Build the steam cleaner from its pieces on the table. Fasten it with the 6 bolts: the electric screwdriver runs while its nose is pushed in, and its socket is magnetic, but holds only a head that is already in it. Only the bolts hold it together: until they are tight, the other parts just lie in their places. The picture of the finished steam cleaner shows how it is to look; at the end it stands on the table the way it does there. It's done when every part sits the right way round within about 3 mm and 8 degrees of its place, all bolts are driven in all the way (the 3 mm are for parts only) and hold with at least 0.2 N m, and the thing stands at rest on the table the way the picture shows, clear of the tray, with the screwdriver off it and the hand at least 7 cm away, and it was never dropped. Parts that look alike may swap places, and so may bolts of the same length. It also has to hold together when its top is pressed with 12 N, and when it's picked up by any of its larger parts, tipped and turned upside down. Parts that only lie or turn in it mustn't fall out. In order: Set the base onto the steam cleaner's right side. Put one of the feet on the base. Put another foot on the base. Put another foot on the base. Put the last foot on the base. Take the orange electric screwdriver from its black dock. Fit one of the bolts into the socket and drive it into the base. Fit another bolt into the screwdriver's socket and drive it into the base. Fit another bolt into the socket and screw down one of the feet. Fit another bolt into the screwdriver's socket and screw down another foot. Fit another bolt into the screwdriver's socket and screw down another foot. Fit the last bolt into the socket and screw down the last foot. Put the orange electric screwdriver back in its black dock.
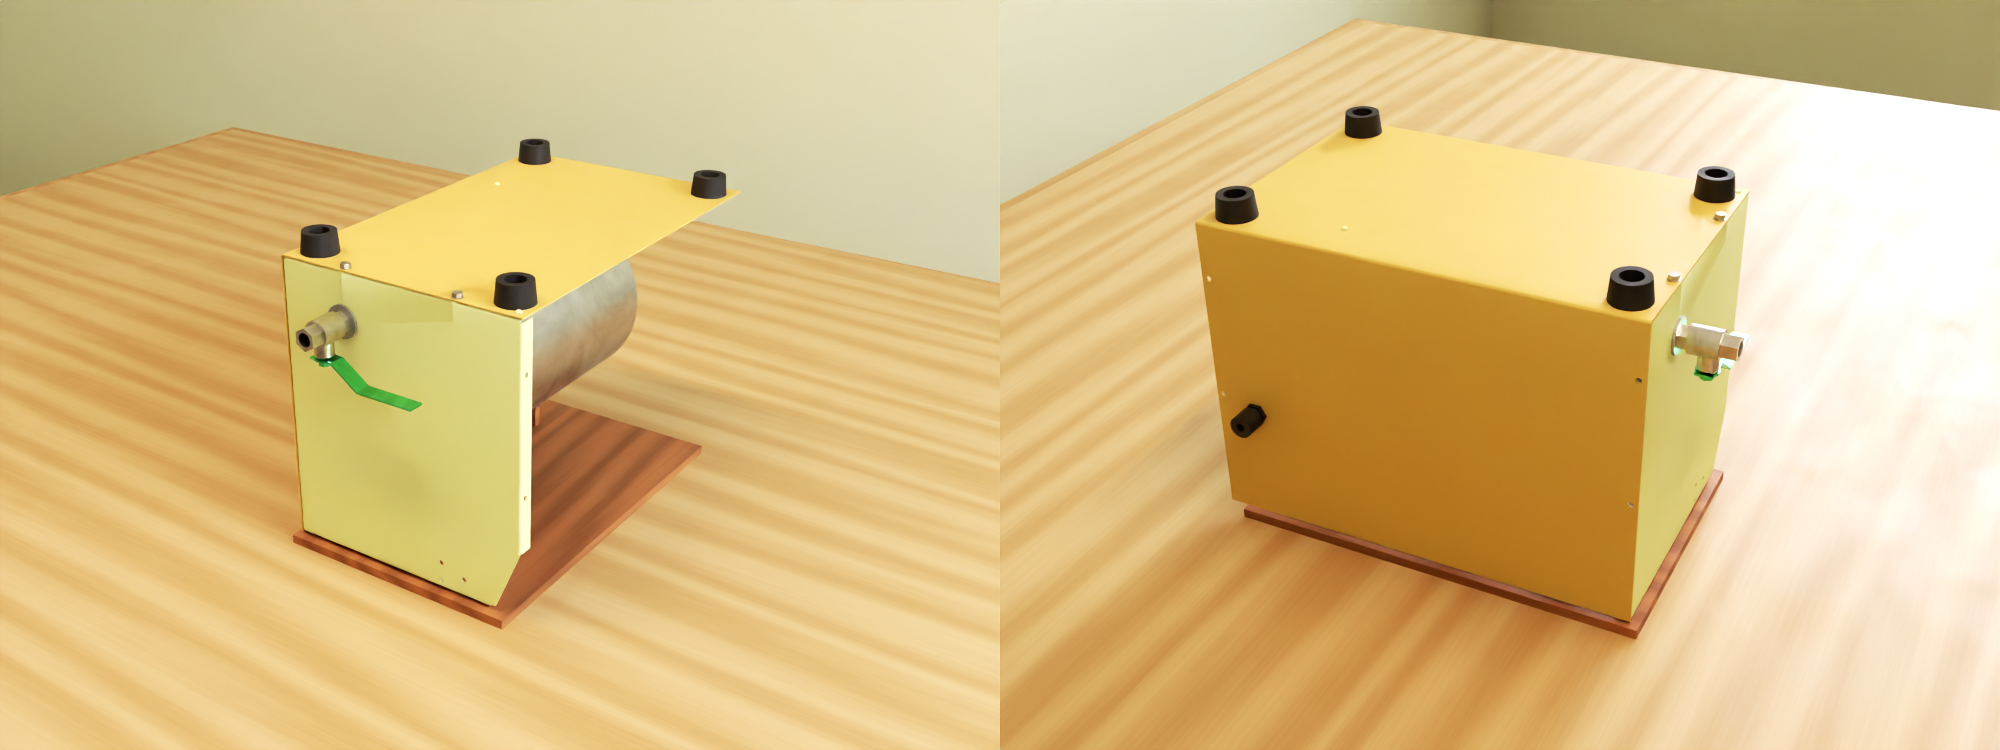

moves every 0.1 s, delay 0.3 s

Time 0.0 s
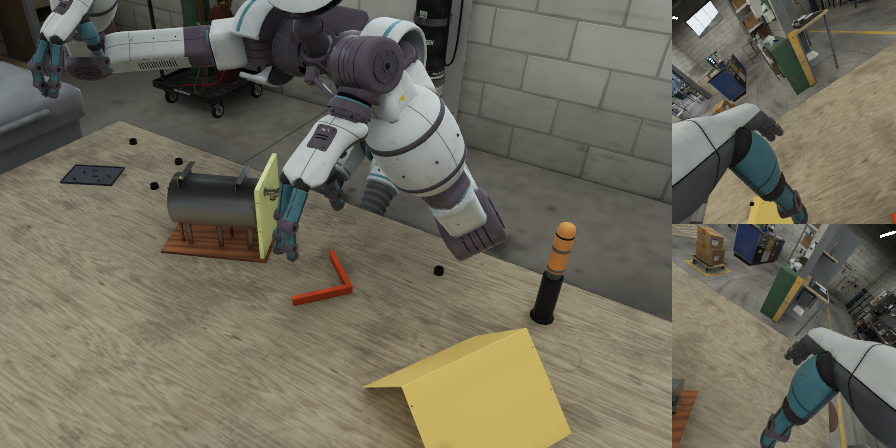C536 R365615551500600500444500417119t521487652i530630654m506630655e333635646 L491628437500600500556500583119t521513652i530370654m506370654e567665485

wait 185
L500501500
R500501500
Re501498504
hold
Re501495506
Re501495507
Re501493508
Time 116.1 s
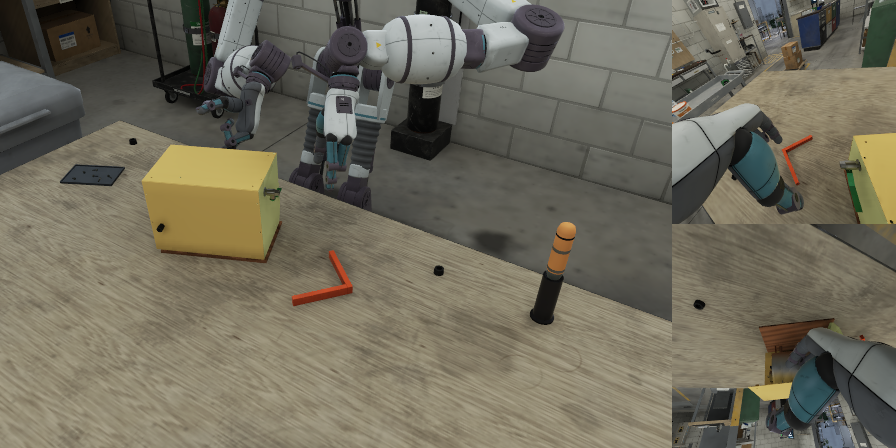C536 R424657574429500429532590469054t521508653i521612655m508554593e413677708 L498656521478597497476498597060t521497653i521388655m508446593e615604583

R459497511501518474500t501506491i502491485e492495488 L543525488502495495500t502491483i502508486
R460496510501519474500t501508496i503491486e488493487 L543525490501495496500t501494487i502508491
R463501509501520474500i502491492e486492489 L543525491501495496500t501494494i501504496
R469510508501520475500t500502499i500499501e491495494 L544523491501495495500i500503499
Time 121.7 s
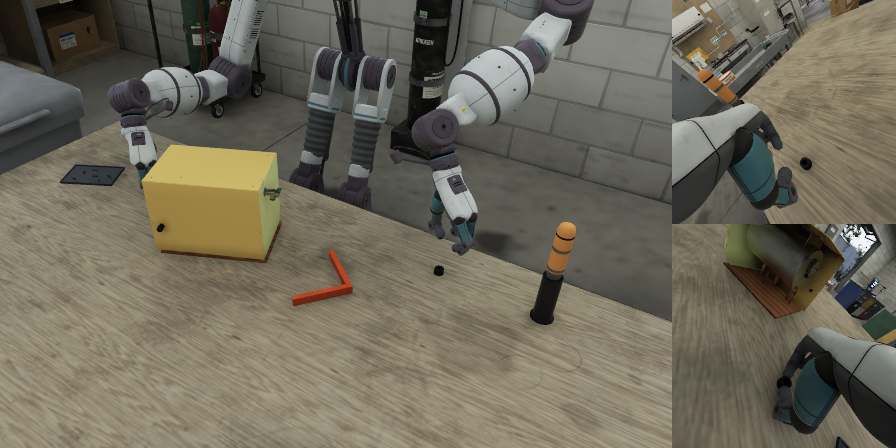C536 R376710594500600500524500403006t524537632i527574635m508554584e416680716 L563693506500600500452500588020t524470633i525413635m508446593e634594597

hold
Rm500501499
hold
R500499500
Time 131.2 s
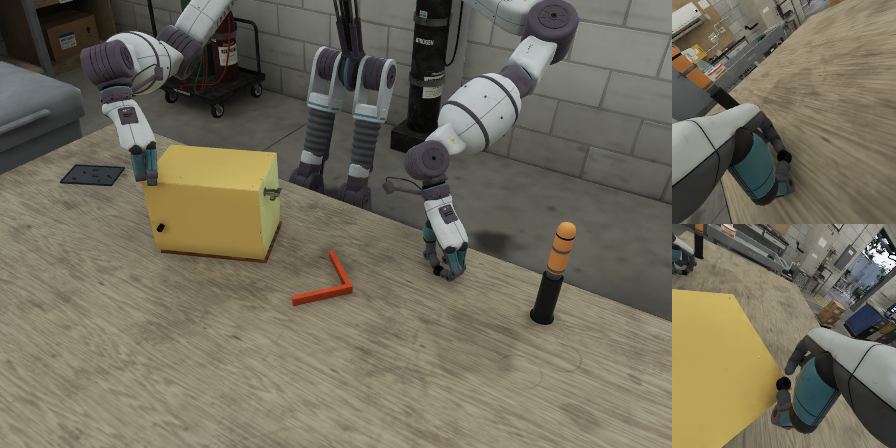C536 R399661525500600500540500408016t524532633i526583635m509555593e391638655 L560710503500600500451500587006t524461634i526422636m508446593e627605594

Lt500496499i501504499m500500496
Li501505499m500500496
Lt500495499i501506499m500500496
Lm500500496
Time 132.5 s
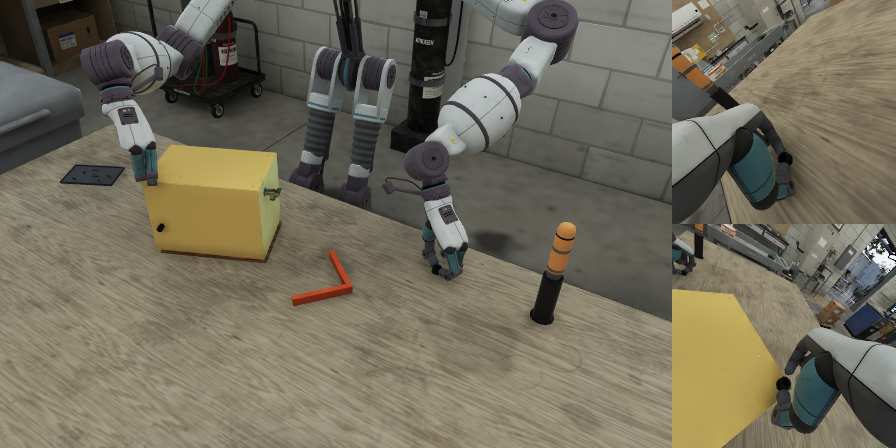C536 R399661524500600500540500408016t524532633i526583635m509555593e391638655 L560710503500600500451500587007t524463633i527427635m508444579e627605594

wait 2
R500498500t500498500i499503500 L500499500
R499489501t500497500 L500493500
R497481506 L498484500
R490484522500503500500t500499500 L493471501500502500500
R483494538500505500500 L487462503500505500500
R479499546500506499500 L483455503500506500500
R478499547500506499500 L481452502500507500500
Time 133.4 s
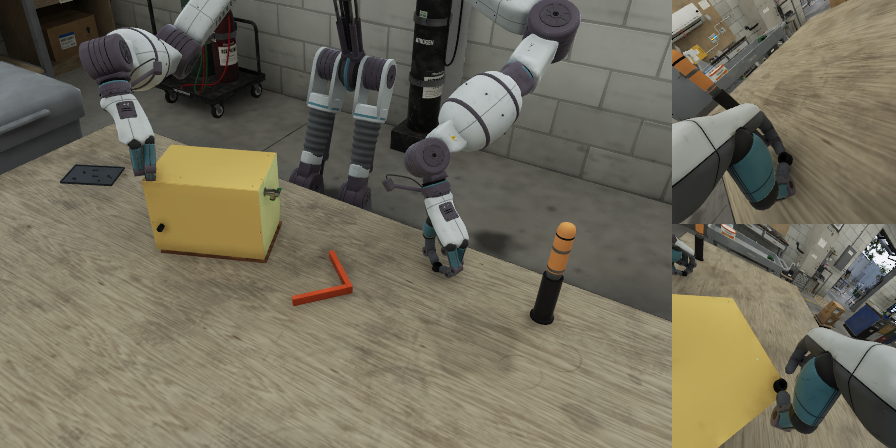C536 R399657525500600500540500409020t524530633i525586635m509555593e390637655 L560707503500600499451500587007t524463633i527427635m508444579e628603595

R479500547501506500500 L481452501501508500500
R480502546501506500500 L481453501501508500500e504483497
R480501545501506499500 L480453502501507500500
R479502546501506499500 L480454503501507500500
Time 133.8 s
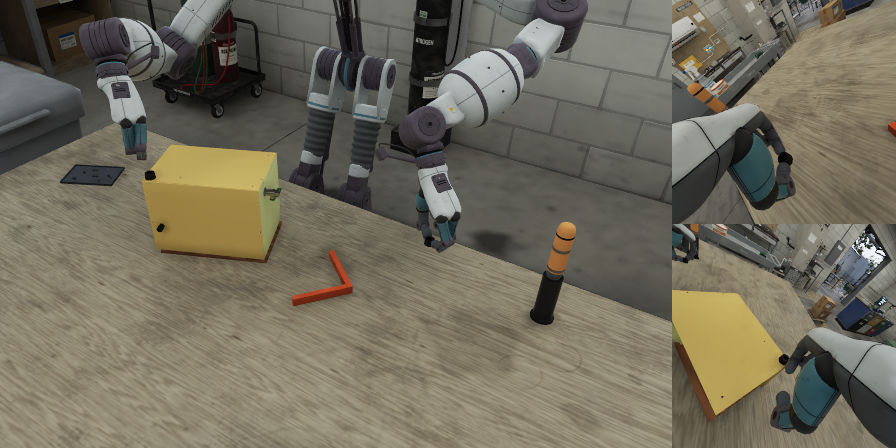C536 R391655543500600499532499405020t524530633i525586635m509555593e383644671 L553688504500600499459501591007t524463633i527427635m508444579e631597595

R478500547501506500500 L479453502500508500500
R478502548501505500500 L477458503500508500500
R479502547501505499500 L470466503501508500500
R479501546501506499500 L464475503501507500500e485504486
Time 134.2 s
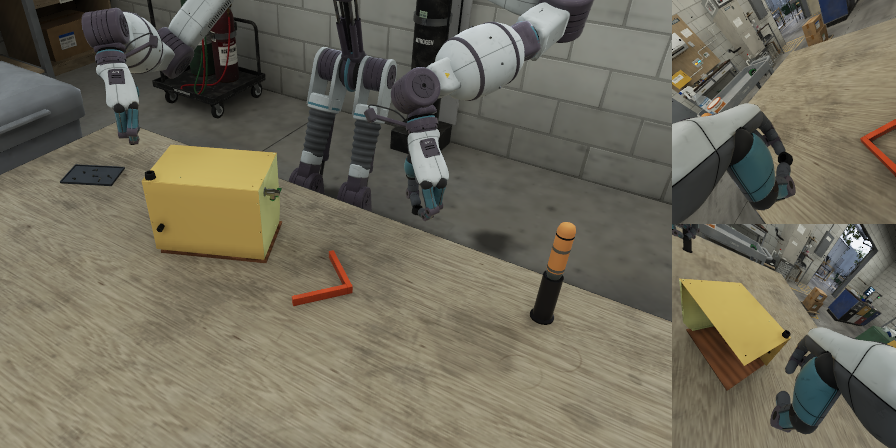C536 R382655563500600499523499403020t524530633i525586635m509555593e376649689 L545668505500600499469500595007t524463633i527427635m508444579e632591594

R478501546501506500500 L456485504500507500500
R476499547501506500500 L451492505500508500500
R477499547501506500500 L448499507500508500500
R479499547501506500500 L447500506500508500500
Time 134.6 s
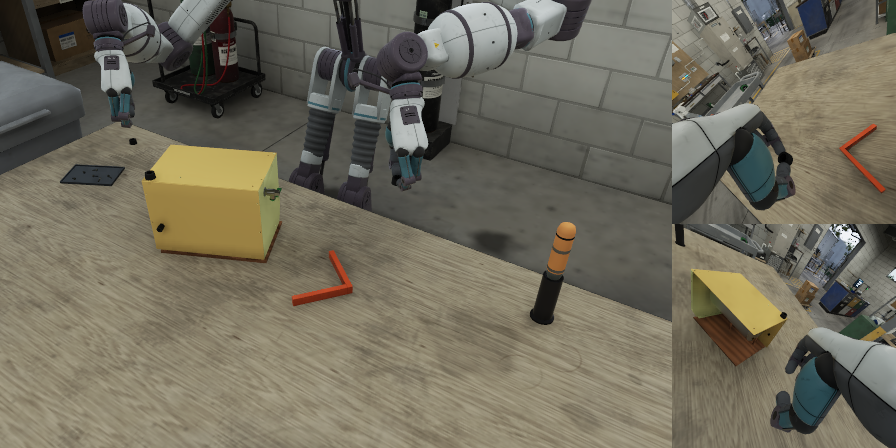C536 R374655584500600499515499401020t524530633i525586635m509555593e371651710 L532653507500600500481500598007t524463633i527427635m508444579e629590590

R480500546501506499500 L447501507500507500500e465517479
R479501545501506499500 L447500507500507500500
R478502544501506500500e502493545 L447500506500508500500
R477501544501506500500 L447499505500508500500
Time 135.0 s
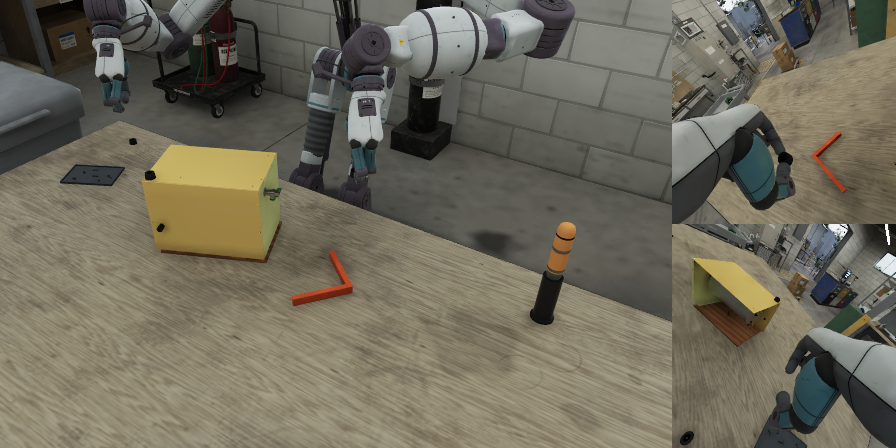C536 R364655604500600499506499400020t524530633i525586635m509555593e368650731 L510651510500600500493500600007t524463633i527427635m508444579e616598582

R478504544501506500500 L447500506500508500500
R480508543501506500500e510496543 L447501507500508500500e460511485
R482515539500506500500 L447500507499507500500
R484523535500506500500 L449500507499507500500
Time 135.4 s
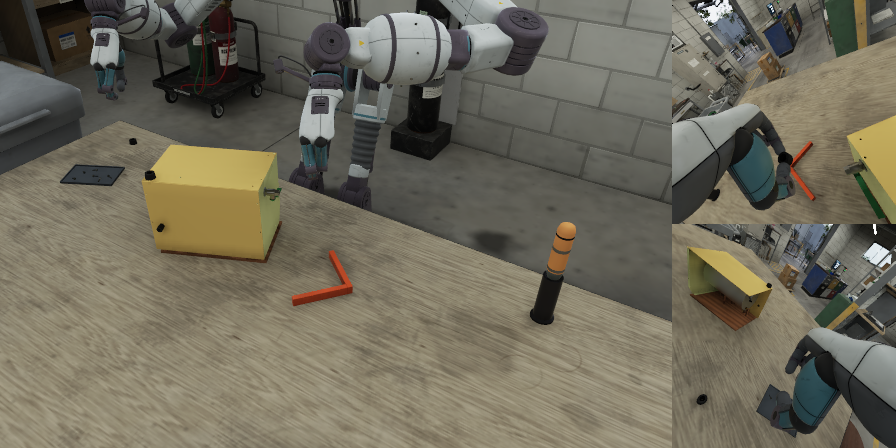C536 R355655624500600499497499400020t524530633i525586635m509555593e369647751 L487651512500600500504500600007t524463633i527427635m508444579e599604574

R486532531501506500500 L460501505500506501500
R487537528501506500500 L473500503500504501500
R488541525501506500500 L488500501e491499497
R489544524500506501500e529513519 L497500501
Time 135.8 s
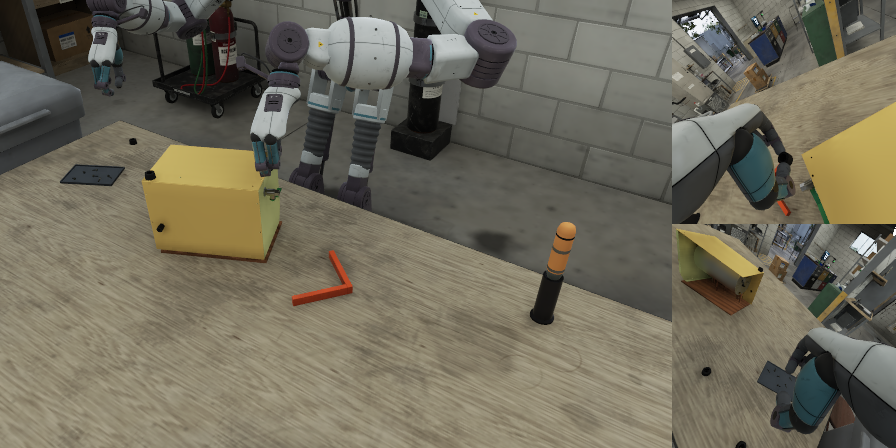C536 R347661641500600499488499401020t524530633i525586635m509555593e376646769 L465651516500600500515500599007t524463633i527427635m508444579e581609568

R491544524500506501500
R492542523500505501500
R493532517500504500500
R494522511501503500500
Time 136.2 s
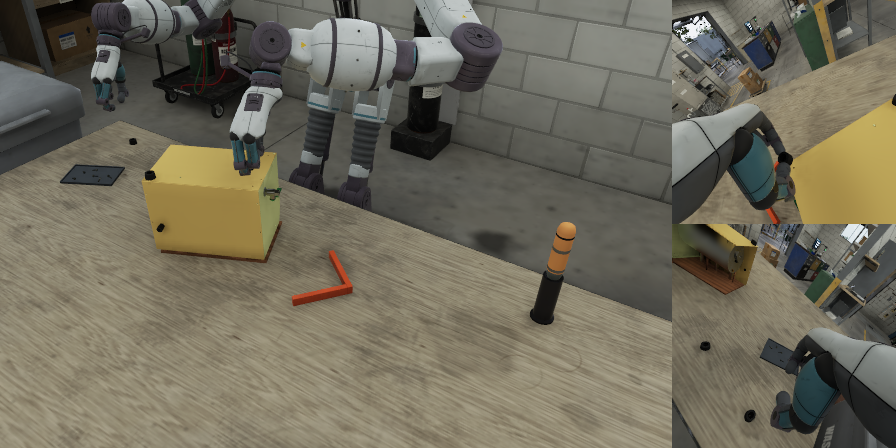C536 R341679652501600500479500402020t524530633i525586635m509555593e387651779 L457651517500600500519500598007t524463633i527427635m508444579e576610567

R497510505
R499503501500501501500
hold
L500500500
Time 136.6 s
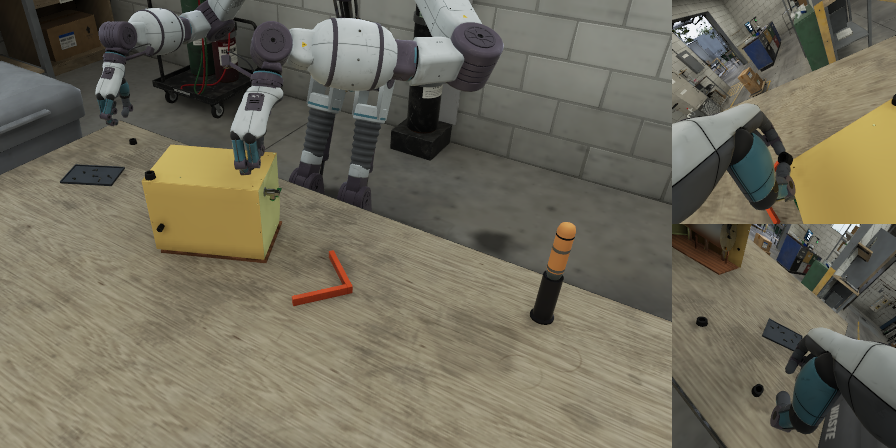C536 R338693660501600500472500404020t524530633i525586635m509555593e396654785 L457651517500600500519500598007t524463633i527427635m508444579e576610567

hold
R500500500
hold
hold
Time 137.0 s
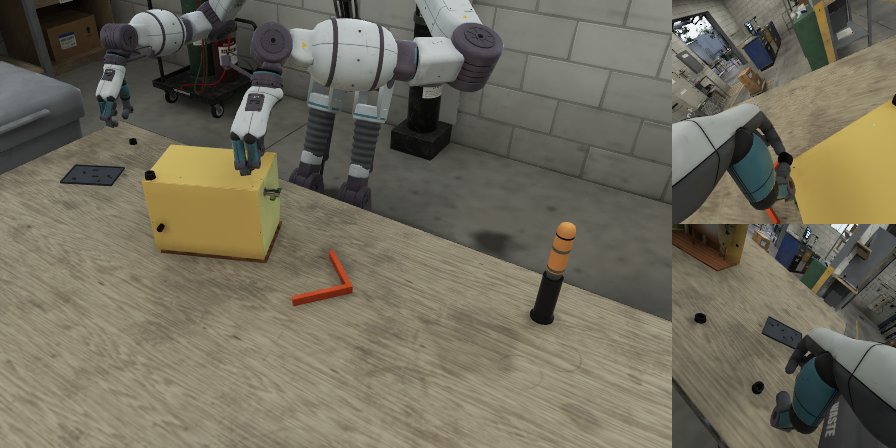C536 R338694660500600500472500404020t524530633i525586635m509555593e396654785 L457651517500600500519500598007t524463633i527427635m508444579e576610567

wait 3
L501504499
L501510499
L502516497
L502519496
L502518497
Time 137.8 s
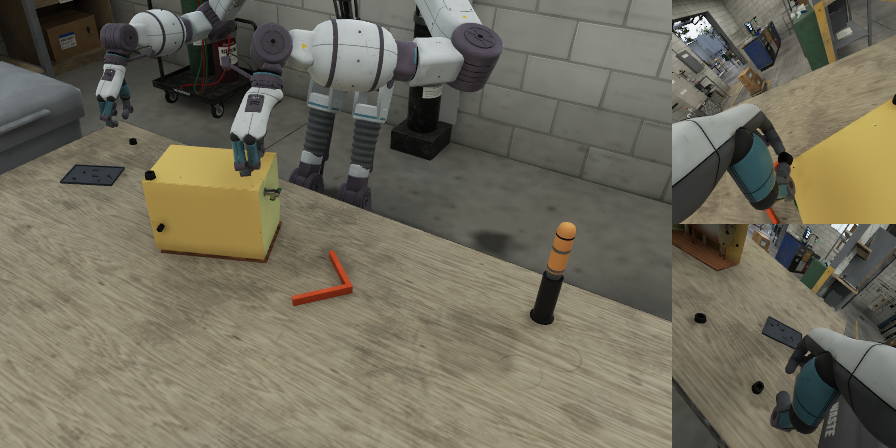C536 R338694660500600500472500404020t524530633i525586635m509555593e396654785 L458652516500600500519500598007t524463633i527427635m508444579e576610567

L501513499
L501507500
L501504500
hold
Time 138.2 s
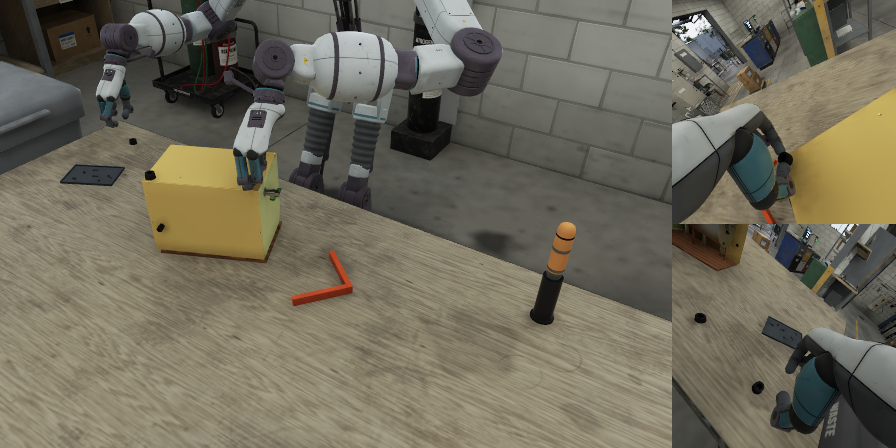C536 R338694660500600500472500404020t524530633i525586635m509555593e396654785 L458660515500600500519500598007t524463633i527427635m508444579e576613568

Lt500496499i501505498
Lt500498499i500502499
Lt500501500i500499500
hold
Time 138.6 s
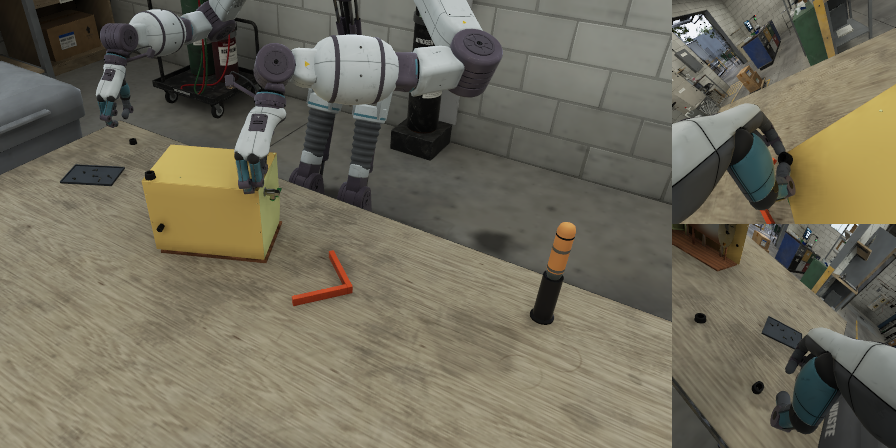C536 R338693660500600500472500404020t524530633i525586635m509555593e396654785 L459661515500600500519500598007t524463633i527427635m508444579e577614569

Lt500501500i500499500
Lt500501500
Lt500503500i499498500
Lt500507500i499492499m500501503
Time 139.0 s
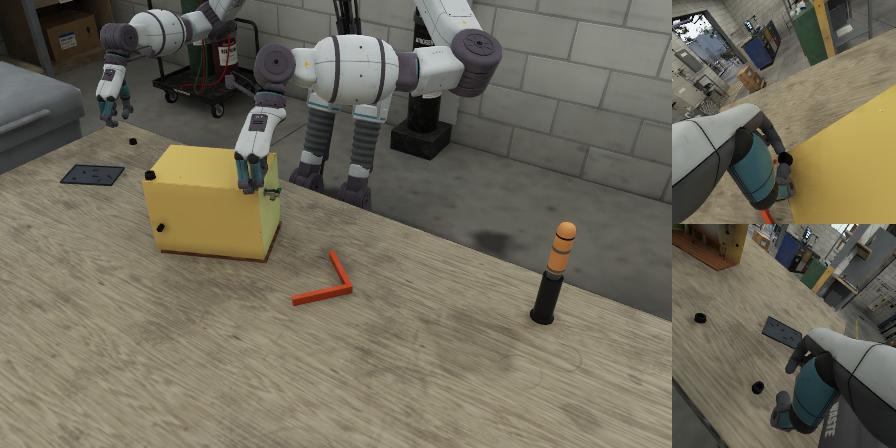C536 R338694660500600500472500404020t524530633i525586635m509555593e396654785 L459661515500600500519500598009t524464633i527426636m508444579e577614569

Lt500505500i499491499m500501507
Lt500501500i499494500m500500507
Lt500498500m500500508
Lt500497500m500501506
